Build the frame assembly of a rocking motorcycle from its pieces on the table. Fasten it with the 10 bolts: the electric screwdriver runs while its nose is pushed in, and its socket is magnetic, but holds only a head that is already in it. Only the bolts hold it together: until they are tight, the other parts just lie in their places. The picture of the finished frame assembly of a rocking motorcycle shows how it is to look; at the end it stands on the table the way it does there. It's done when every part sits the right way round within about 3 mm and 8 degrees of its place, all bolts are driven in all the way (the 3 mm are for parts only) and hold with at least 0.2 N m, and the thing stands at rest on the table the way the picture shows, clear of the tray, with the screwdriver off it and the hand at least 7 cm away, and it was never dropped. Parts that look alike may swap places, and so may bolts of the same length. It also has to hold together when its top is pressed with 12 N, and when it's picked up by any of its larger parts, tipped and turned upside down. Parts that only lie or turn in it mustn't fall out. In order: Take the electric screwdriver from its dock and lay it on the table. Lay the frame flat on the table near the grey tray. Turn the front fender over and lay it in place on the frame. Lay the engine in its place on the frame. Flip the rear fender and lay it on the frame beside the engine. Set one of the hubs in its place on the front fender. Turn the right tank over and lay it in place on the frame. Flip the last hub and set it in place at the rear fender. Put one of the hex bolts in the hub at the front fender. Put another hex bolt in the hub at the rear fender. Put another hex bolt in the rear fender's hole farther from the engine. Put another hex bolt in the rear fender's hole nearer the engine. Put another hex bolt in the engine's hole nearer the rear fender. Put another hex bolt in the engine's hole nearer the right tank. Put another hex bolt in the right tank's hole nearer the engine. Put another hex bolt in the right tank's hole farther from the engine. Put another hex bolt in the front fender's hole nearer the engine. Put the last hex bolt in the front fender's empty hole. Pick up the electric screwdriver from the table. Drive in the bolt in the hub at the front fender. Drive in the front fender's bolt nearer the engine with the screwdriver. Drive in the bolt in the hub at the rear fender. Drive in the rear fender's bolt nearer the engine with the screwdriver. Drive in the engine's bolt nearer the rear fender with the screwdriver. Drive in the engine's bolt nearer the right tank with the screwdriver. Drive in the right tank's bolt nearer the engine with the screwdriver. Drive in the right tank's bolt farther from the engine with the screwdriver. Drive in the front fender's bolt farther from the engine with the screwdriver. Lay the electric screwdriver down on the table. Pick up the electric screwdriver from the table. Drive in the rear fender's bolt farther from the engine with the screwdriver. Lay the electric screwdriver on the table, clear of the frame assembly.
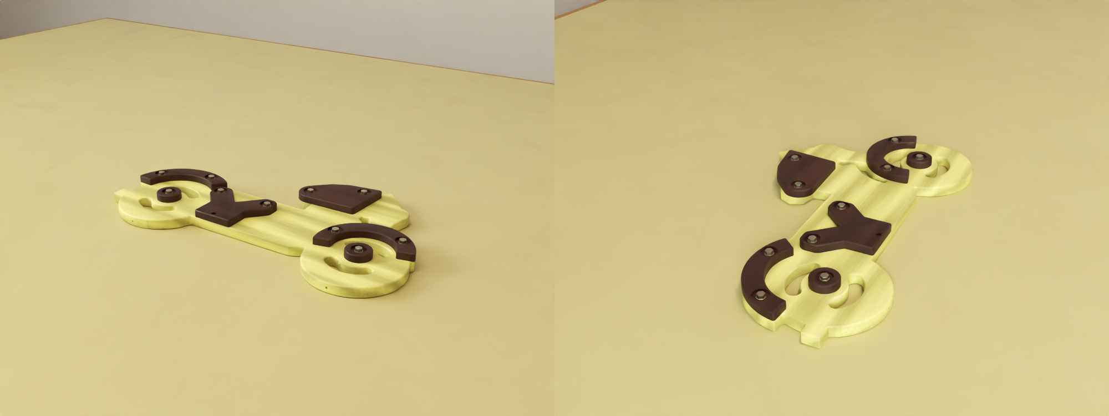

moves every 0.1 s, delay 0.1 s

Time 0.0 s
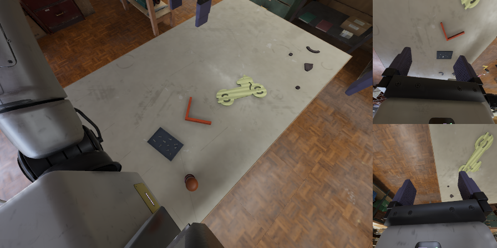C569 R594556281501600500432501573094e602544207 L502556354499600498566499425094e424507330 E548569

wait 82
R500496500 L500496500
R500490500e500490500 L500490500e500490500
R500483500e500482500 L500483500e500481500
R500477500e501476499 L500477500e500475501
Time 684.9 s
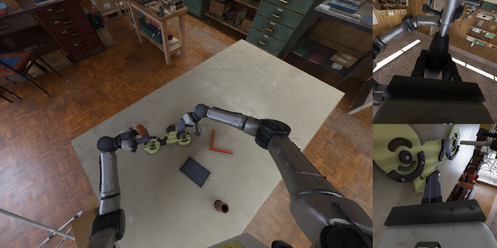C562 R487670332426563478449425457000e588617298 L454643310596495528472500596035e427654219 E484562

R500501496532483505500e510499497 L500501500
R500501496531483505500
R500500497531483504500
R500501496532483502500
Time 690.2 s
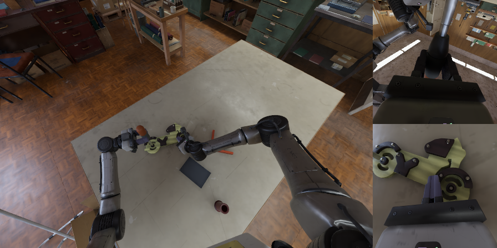C562 R490680320443560556570500571000e586613300 L453644310596495528472500596035e427654219 E484562

hold
hold
hold
hold
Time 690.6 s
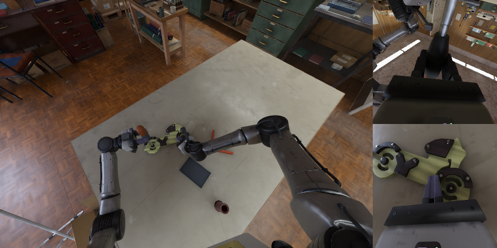C562 R490680320443560556570500571000e586613300 L453644310596495528472500596035e427654219 E484562

hold
hold
hold
hold
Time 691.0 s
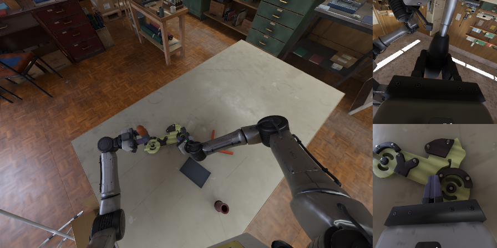C562 R490680320443560556570500571000e586613300 L453644310596495528472500596035e427654219 E484562

hold
hold
hold
hold
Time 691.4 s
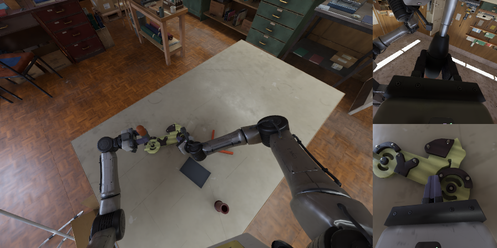C562 R490680320443560556570500571000e586613300 L453644310596495528472500596035e427654219 E484562

hold
hold
hold
hold
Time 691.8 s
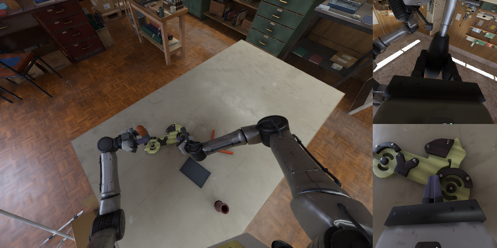C562 R490680320443560556570500571000e586613300 L453644310596495528472500596035e427654219 E484562

hold
hold
hold
hold
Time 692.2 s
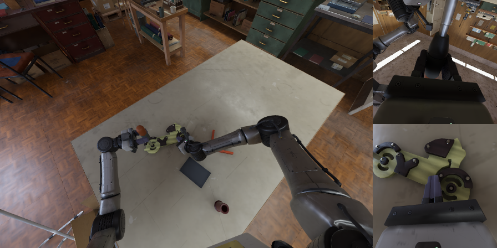C562 R490680320443560556570500571000e586613300 L453644310596495528472500596035e427654219 E484562

hold
hold
hold
hold
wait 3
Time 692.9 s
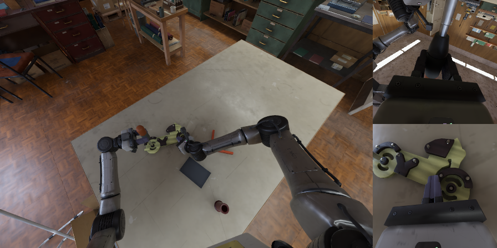C562 R490680320443560556570500571000e586613300 L453644310596495528472500596035e427654219 E484562

hold
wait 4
L500501499
L500502499500500501500
L500503499
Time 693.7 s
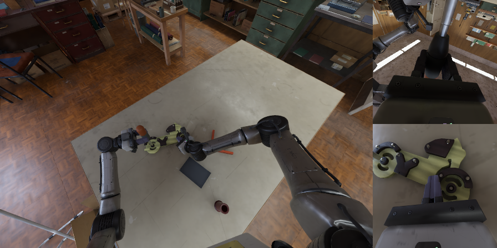C562 R490680320443560556570500571000e586613300 L453644311596495528472500596035e427654219 E484562

L499503499
L500503498
L500503498
hold
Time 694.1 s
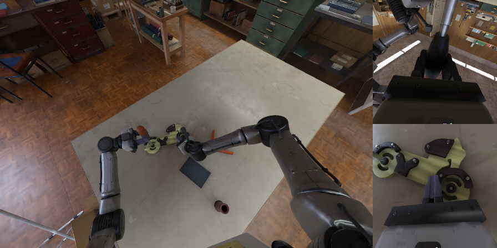C562 R490680320443560556570500571000e586613300 L453645311596496528472499596035e427654219 E484562

R503511497 L500502498
hold
L500503498
L500504499
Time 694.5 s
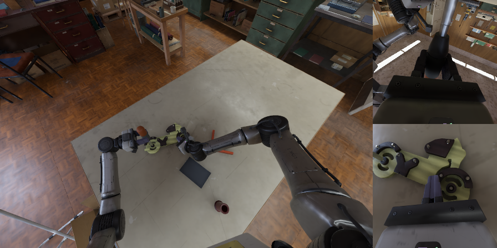C562 R490680320443560556570500571000e587613300 L453645311596495528472499596035e427654219 E484562

L500504498
L500503497
hold
L501502497
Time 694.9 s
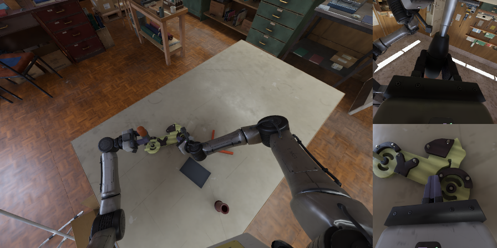C562 R490680320443560556570500571000e587613300 L453646310596495528472500596035e427654218 E484562

hold
L501502498
hold
L500502499
L500503499
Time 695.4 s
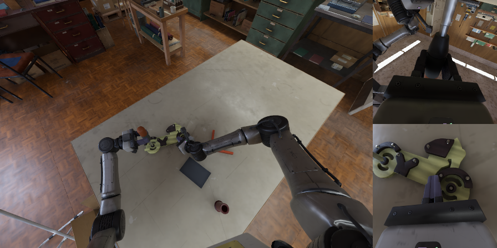C562 R490680320443560556570500571000e587613300 L454646310596495528472499596035e427654218 E484562

L500504499
hold
L500504498
hold
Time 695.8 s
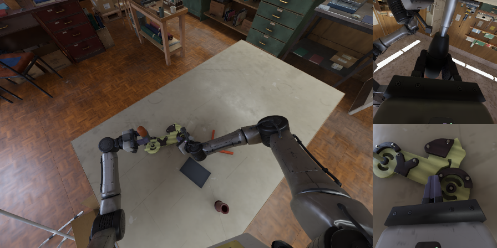C562 R490680320443560556570500571000e587613300 L453646311596495528472500596035e427654219 E484562

hold
hold
hold
hold
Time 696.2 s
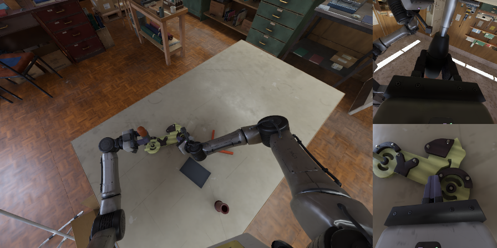C562 R490680320443560556570500571000e587613300 L453646311596495528472500596035e427654219 E484562

hold
hold
hold
hold
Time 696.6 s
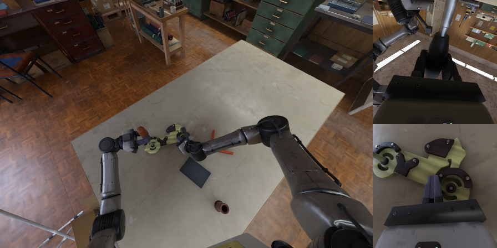C562 R490680320443560556570500571000e587613300 L453646311596495528472500596035e427654219 E484562

hold
hold
hold
hold
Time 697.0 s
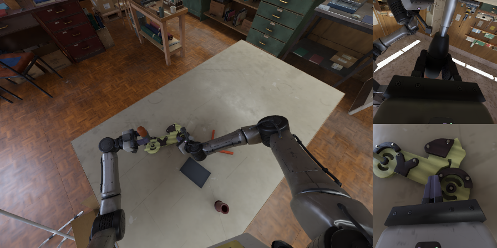C562 R490680320443560556570500571000e587613300 L453646311596495528472500596035e427654218 E484562

hold
L500503498
hold
hold
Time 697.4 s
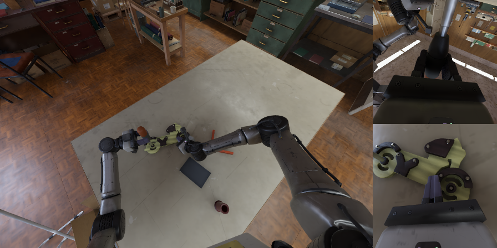C562 R490680320443560556570500571000e587613300 L453647311596495528472500596035e427654218 E484562

L500503499
hold
hold
L500503498
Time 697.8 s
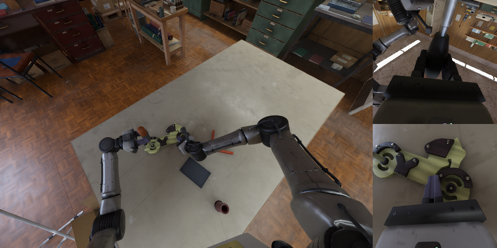C562 R490680320443560556570500571000e587613300 L453647311596495528472500596035e427654219 E484562

hold
hold
hold
L500503498
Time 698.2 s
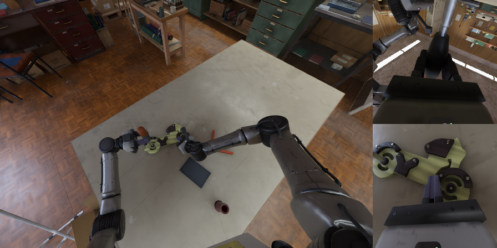C562 R490680320443560556570500571000e587613300 L453647311596495528472500596035e427654219 E484562

L500504498
hold
hold
hold
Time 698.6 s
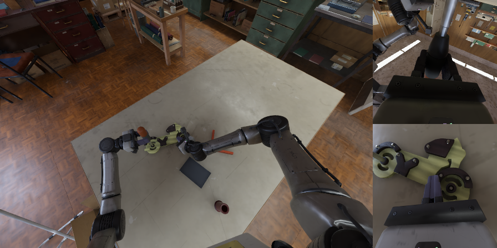C562 R490680320443560556570500571000e587613300 L453647311596495528472500596035e427654218 E484562

hold
hold
hold
hold
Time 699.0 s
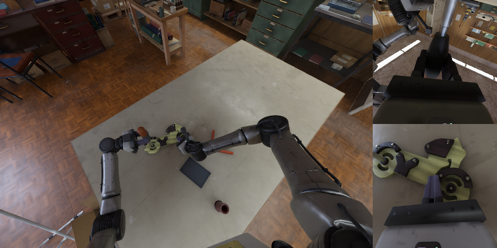C562 R490680320443560556570500571000e587613300 L453647311596495528472500596035e427654218 E484562

L500503498
hold
hold
hold
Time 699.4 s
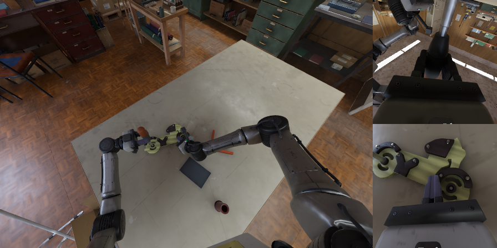C562 R490680320443560556570500571000e587613300 L453647310596495528472500596035e427654218 E484562

hold
hold
hold
L500503499
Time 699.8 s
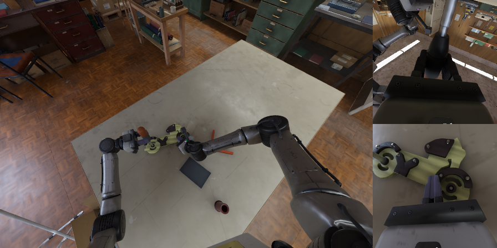C562 R490680320443560556570500571000e587613300 L453647310596495529471500596035e427654218 E484562

hold
hold
hold
hold
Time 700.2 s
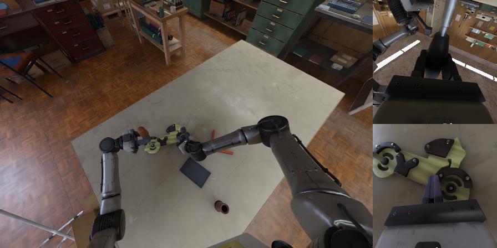C562 R490680320443560556570500571000e587613300 L453647311596495528472500596035e427654219 E484562

hold
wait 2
L500502498
L500499499
L500495499
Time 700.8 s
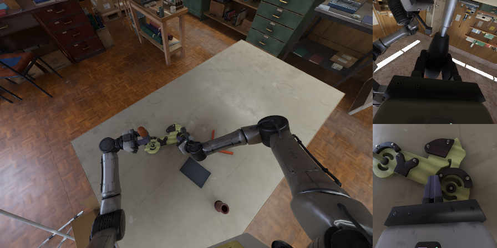C562 R490680320443560556570500571000e587613300 L453647311596495528472500596035e427654219 E484562

L500490499
L500484501
L499486512
L499491522
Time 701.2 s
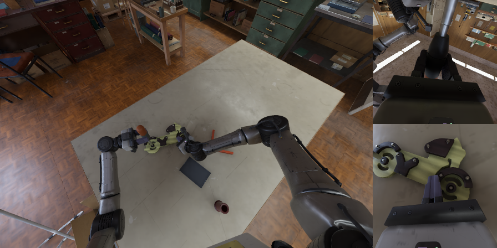C562 R490680320443560556570500571000e587613300 L453643311596496528472499596035e426654219 E484562

L499497527
L500502525
L500506514
L500508504500500500500
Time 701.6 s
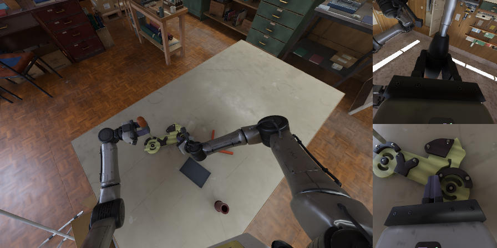C562 R490680320443560556570500571000e587613300 L453641322596496528472499596035e426649230 E484562

L500507499
hold
hold
hold
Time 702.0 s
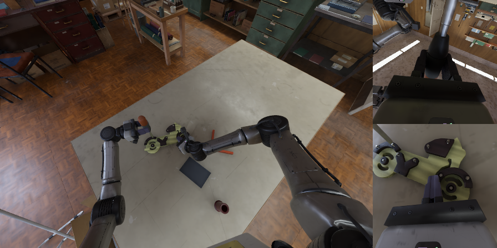C562 R490680320443560556570500571000e587613300 L453644323596496528472499596035e426648231 E484562

L500500498
hold
hold
hold
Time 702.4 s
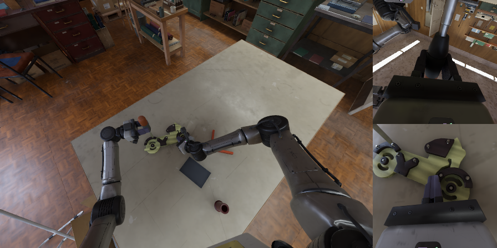C562 R490680320443560556570500571000e587613300 L453644323596496528472499596035e426648231 E484562

hold
hold
hold
hold
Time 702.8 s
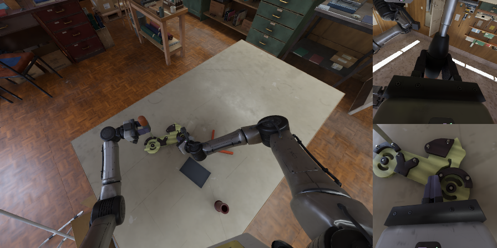C562 R490680320443560556570500571000e587613300 L453644323596496528472499596035e426648231 E484562

hold
hold
hold
hold
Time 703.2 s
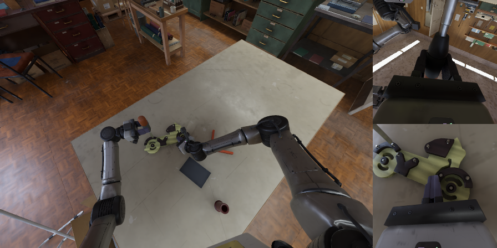C562 R490680320443560556570500571000e587613300 L453644323596496528472499596035e426648231 E484562

hold
hold
hold
hold
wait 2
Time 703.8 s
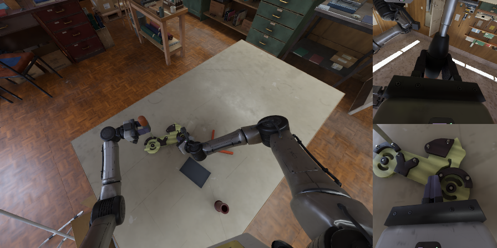C562 R490680320443560556570500571000e587613300 L453644323596496528472499596035e426648231 E484562

hold
hold
hold
hold
hold
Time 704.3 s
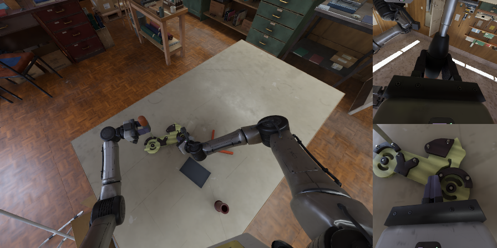C562 R490680320443560556570500571000e587613300 L453644323596496528472499596035e426648231 E484562

hold
hold
hold
hold
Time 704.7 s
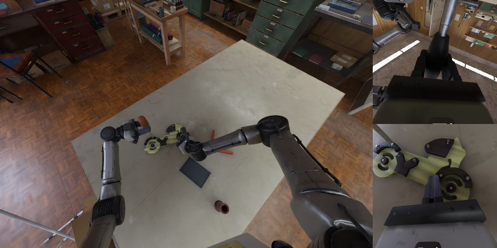C562 R490680320443560556570500571000e587613300 L453644323596496528472499596035e426648231 E484562

hold
hold
hold
hold
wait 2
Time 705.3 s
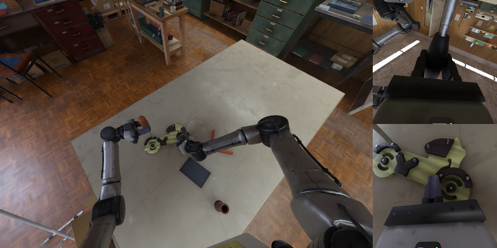C562 R490680320443560556570500571000e587613300 L453644323596496528472499596035e426648231 E484562

hold
hold
L500501498
L500502498500500499500
